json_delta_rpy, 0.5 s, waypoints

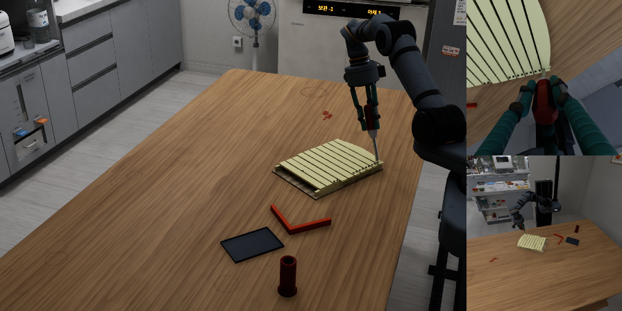R 407 -388 154, -30 17 -94, -7 -98 -16, 32. Base. Camera 192 1249 945, 34 -80 -49, -92 -39 -2

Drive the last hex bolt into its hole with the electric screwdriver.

{"arm": {"position": {"x": 136.5, "y": 138.8, "z": 17.3}, "rotation": {"roll": -9.3, "pitch": -13.7, "yaw": 1.2}, "grip": 0.15}, "base": {"forward": 0.0, "left": 0.2, "turn_left": 0.0}}
